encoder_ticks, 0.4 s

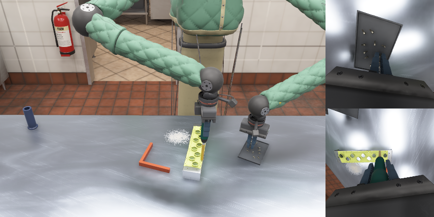R joints 80 34 -100 99 -102 75 -22, 761 -78 201, 0 0 -100, 100 0 0, 34. L joints 64 41 -103 105 61 -67 -136, 632 150 15, 0 0 -100, -48 -88 0, 6. Torso joints 848. Base. Camera 1617 -223 877, -83 -1 -56, -1 100 0
2953,2430,910,3177,886,2906,1798,34,2772,2518,876,3242,2738,1282,497,6,848,0,0,2048

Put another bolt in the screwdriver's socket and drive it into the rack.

2952,2433,910,3180,887,2905,1798,0,2772,2518,876,3242,2738,1282,497,14,848,0,0,2048
